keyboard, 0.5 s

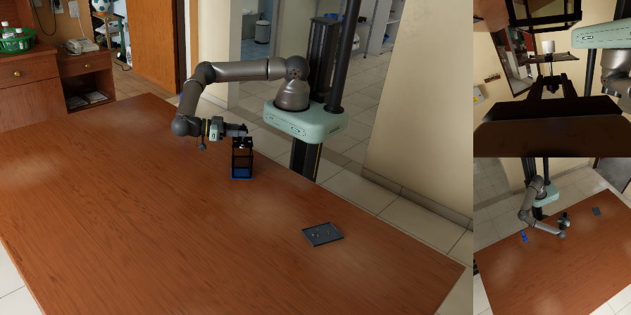R 49 657 1243, 100 7 4, -4 0 100, 35. Base. Camera 848, 2 53 85, 100 -4 0

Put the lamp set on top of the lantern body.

> d1 f27 w1 j1 x10
